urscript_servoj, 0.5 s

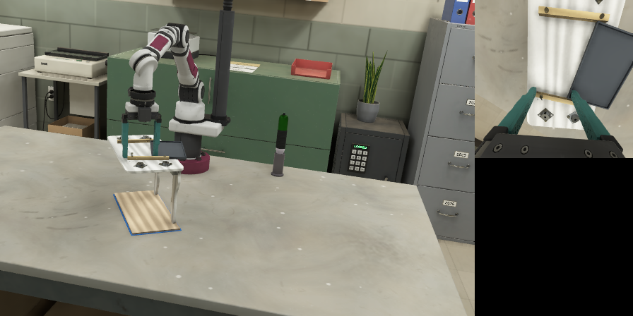R joints 0 40 66 -25 87 -59, 495 0 206, 0 0 -100, -55 83 0, 72. Camera 1778 473 669, -94 -15 -32, -19 98 9
servoj([0.0006, 0.7024, 1.1548, -0.4415, 1.5226, -1.0296])
rq_move(26)

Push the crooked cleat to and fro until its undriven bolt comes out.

servoj([0.0000, 0.7019, 1.1557, -0.4427, 1.5235, -1.0382])
rq_move(64)
